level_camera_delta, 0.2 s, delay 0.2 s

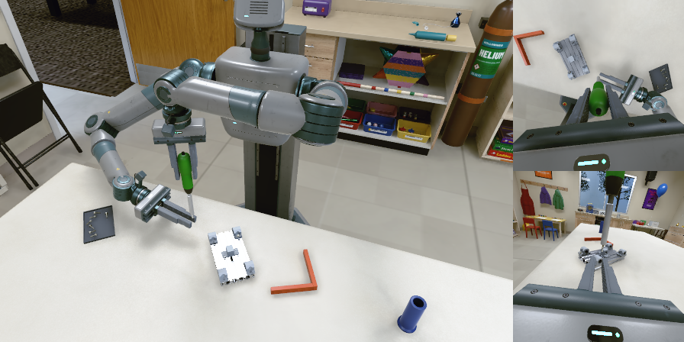R -205 820 766, 89 16 -42, -42 0 -91, 16. L -192 620 757, 0 100 0, -100 0 -9, 36. Base. Camera 889, 0 63 78, 100 -1 0

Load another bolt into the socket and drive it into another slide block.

R552493463505491516494 L570509441500500500490 B500500500
